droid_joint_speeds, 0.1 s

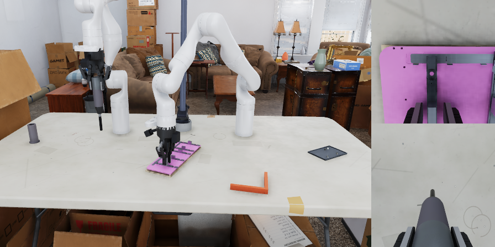R joints 9 2 9 101 0 77 -6, 378 -330 327, -1 -1 -100, -12 -99 1, 38. L joints 40 49 -1 81 1 49 70, 479 -37 47, 0 0 -100, -93 37 0, 22. Camera 1581 92 585, -94 -4 -33, -5 100 0

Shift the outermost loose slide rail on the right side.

[0.00, 0.00, 0.00, 0.00, 0.00, 0.00, 0.00, 0.67, 0.00, 0.00, 0.00, -0.01, 0.00, 0.01, 0.00, 1.00]
